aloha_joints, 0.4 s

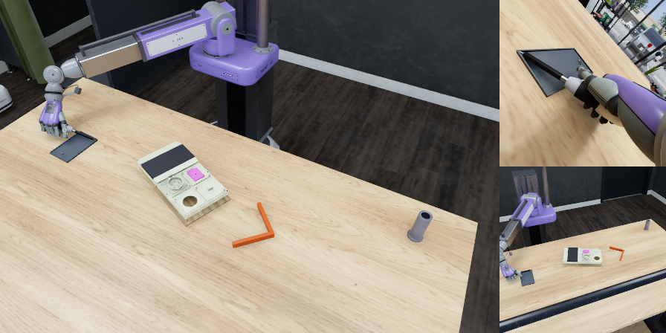R joints 32 84 210 33 -65 -62, 733 -298 -6, -1 4 -100, 93 37 0, 0, tips 65 97 78, 21 44 87, 5 36 82, -11 34 78, -28 41 74. Torso joints 520. Base. Camera 1405 922 1021, -62 -34 -71, -50 87 1
[0.550, 1.475, 0.210, 0.580, -1.133, -1.074, 0.00, 0.065, 0.097, 0.078, 0.021, 0.044, 0.087, 0.005, 0.036, 0.082, -0.011, 0.034, 0.078, -0.028, 0.041, 0.074, 0.520, 0.000, 0.000, 0.000]

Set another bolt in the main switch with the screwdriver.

[0.544, 1.480, 0.206, 0.560, -1.118, -1.074, 0.00, 0.065, 0.096, 0.079, 0.021, 0.043, 0.083, 0.005, 0.035, 0.077, -0.011, 0.033, 0.073, -0.028, 0.040, 0.072, 0.520, 0.000, 0.000, 0.000]
